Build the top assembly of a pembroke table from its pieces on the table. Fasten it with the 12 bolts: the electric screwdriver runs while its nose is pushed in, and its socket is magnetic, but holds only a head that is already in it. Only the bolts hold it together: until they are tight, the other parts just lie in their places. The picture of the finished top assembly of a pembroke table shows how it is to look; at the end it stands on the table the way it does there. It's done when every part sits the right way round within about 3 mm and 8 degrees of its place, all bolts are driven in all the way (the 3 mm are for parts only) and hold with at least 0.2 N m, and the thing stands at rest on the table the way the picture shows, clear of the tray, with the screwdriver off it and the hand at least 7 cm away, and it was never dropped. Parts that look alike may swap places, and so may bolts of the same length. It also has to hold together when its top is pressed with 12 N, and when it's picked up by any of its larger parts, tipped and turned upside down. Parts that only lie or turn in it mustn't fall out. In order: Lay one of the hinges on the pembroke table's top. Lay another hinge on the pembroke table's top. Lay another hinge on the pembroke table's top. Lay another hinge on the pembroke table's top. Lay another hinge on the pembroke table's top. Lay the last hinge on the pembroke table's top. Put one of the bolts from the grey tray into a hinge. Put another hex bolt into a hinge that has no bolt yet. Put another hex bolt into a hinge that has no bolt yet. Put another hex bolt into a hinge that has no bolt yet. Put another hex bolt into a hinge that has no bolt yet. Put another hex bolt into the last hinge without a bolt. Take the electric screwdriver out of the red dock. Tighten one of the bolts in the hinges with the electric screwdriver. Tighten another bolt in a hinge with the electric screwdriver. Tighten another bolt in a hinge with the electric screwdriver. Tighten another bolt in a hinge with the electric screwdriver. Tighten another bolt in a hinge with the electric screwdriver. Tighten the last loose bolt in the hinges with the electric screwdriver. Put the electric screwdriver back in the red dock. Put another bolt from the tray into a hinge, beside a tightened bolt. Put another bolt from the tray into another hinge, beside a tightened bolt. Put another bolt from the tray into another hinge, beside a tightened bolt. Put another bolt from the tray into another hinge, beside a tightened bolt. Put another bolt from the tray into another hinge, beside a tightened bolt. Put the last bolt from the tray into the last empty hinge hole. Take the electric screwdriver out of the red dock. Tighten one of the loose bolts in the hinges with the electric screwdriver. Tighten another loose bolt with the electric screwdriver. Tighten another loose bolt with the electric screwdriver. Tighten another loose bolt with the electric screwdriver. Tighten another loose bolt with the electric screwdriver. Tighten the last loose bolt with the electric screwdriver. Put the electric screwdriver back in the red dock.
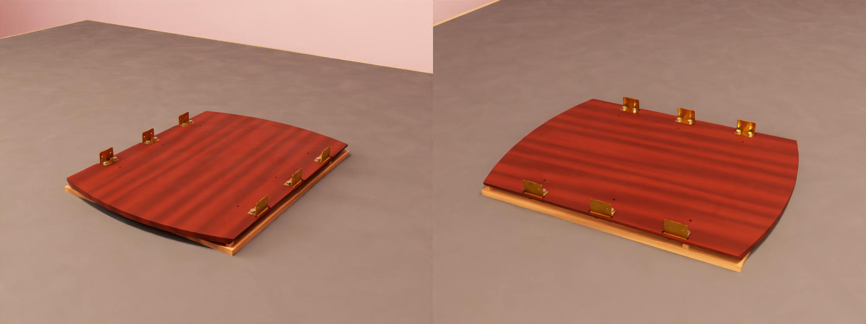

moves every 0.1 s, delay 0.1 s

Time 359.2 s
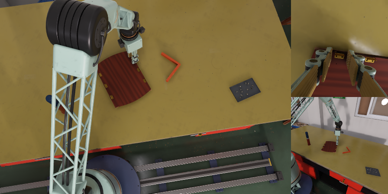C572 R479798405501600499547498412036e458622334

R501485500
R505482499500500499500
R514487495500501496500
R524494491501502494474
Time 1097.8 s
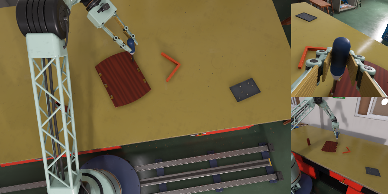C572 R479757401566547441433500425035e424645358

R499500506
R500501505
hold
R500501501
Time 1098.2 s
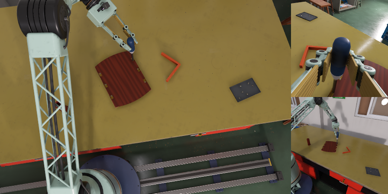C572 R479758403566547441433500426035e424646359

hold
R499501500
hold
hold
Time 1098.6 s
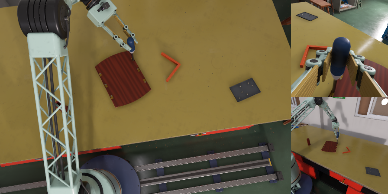C572 R479758403566547441433500425035e424647359

R500500500
R499500500
hold
R500499499
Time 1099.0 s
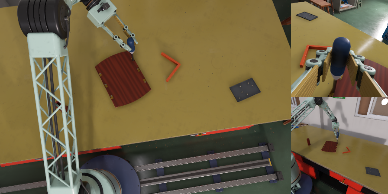C572 R479759403566547441433500425035e424647359

hold
R501499500
hold
R500499502
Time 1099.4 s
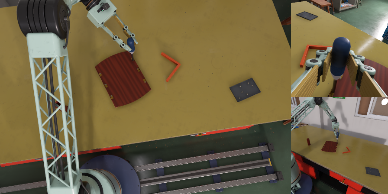C572 R479759403566548442433501425035e424646359

hold
R498500501
hold
hold
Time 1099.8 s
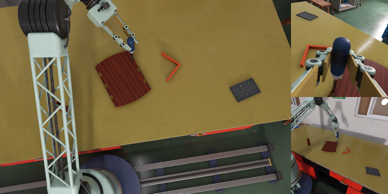C572 R479759404566547441433500426035e424647359

R500499500
hold
R501499499
hold
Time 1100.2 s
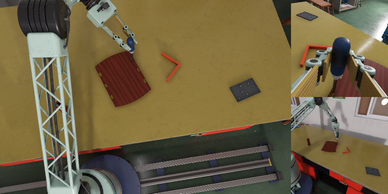C572 R478759404566547441433500425035e424647359

R500499500
hold
hold
hold
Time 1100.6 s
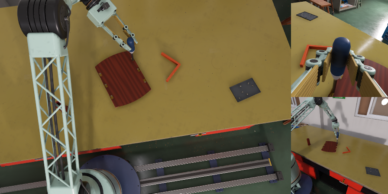C572 R479759404566547441433500425035e424647359

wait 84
R500500500
R500501500
R500502500
hold
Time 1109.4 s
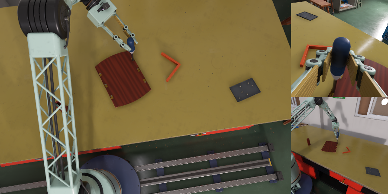C572 R479759404566547441433500425035e424647359

R500503500
hold
R500503500
R500503500
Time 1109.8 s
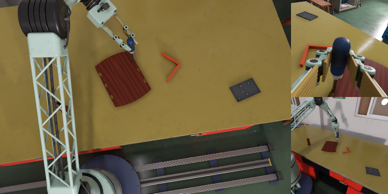C572 R478759404566547441433500425035e423647360

R500504500
hold
hold
R501503499
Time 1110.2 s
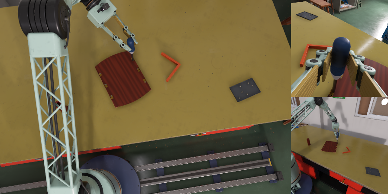C572 R478760404566547441433500425035e423648360

hold
R500503500
R500503500
R500504500
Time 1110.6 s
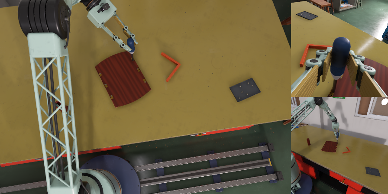C572 R478760404566547441433500425035e424648360

hold
hold
hold
R501504500
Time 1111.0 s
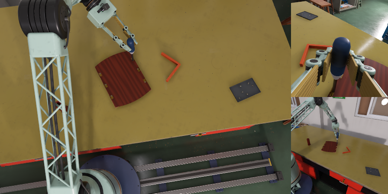C572 R478760403566547441433500425035e423648360

hold
hold
hold
hold
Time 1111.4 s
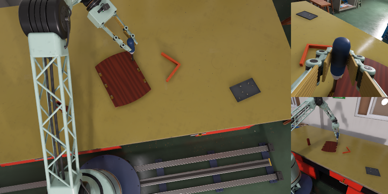C572 R479761404566547441433500426035e424648360

hold
R500503500
hold
hold
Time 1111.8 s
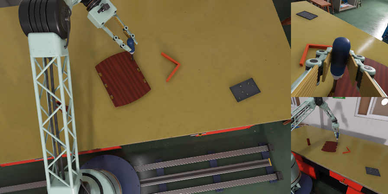C572 R478761404566547441433500426035e424648360

hold
hold
hold
R500503499
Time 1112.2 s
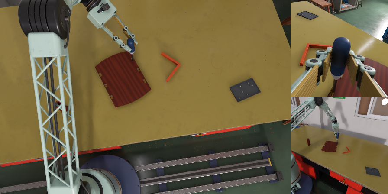C572 R479761404566547442434500425035e423648360

hold
hold
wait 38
R499501499
R497498498500500500500
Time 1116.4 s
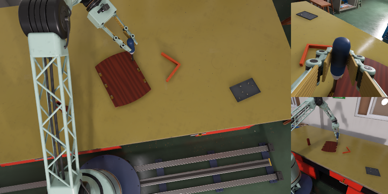C572 R478761403566547441433500425035e423648360

R492498495501500498500
R486500493503500496500
R481503492504501493500
R479504491504501491500
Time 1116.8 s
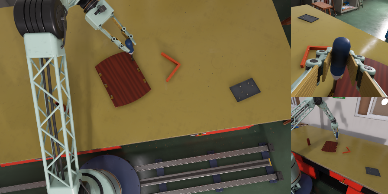C572 R475760401570544444435509425035e418646359

R480505490505501490500
R480505489505502491500
R483506490505503492500
R485506492504503493500
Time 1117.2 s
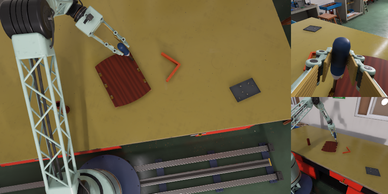C572 R468761398577537448438526426035e411647359

R490505494503501494500
R494503496502501496500
R498501498502502498500
hold
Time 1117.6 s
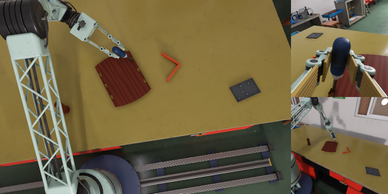C572 R463763395581530450442537428035e405649360

R501498500
R500496500
R500494499
R500492499
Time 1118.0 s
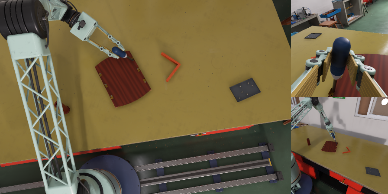C572 R463763395580531449440537429035e406649359

R499489499
R496484499
R491483494499500501500
R484485488499500502500
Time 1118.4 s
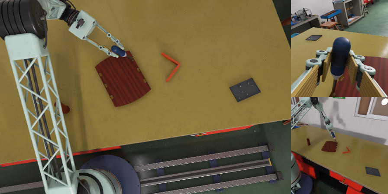C572 R462758395580531449440538429035e405646358

R476486480498500503500
R468485474497501504500
R463483470497501504500
R462482470497502505500
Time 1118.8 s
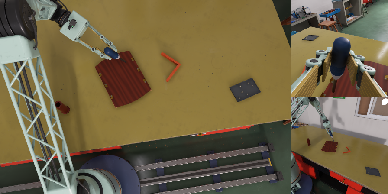C572 R453753387580533449440533427035e400638351

R462481470497502505500
R462480470496503506500
R462481469496503506500
R462483468497502505500
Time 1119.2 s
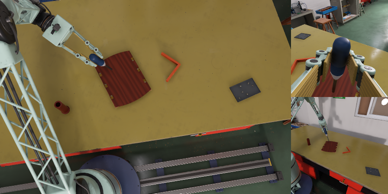C572 R437745375577537448438526426035e393627340

R462484467497502505500
R462484467496502505500
R463484468496503506500
R462484469496503505500
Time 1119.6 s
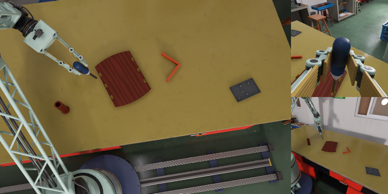C572 R421738361575541447437519425035e386618329

R463483469497502505500
R463484468496502505500
R463484468496502506500
R462486470496503506500
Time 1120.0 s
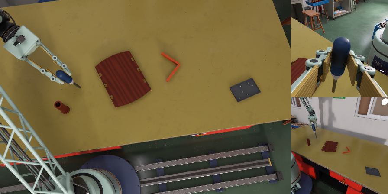C572 R406732348572544446436511424035e380611318

R463487471496503505500
R466489473496502505500
R473497478497502504500
R482509484
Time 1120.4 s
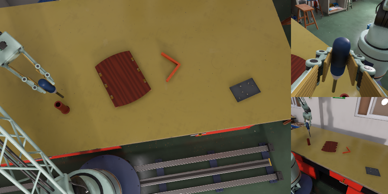C572 R389726334568547443435502424035e375605307

R490524492498502501500
R495535496
R499541499
R500541500
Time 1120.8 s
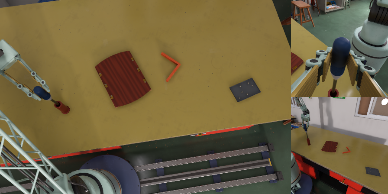C572 R385735331567546441434500425035e371610311

R500541502
R500540502502500502500
R500535501
R499528500
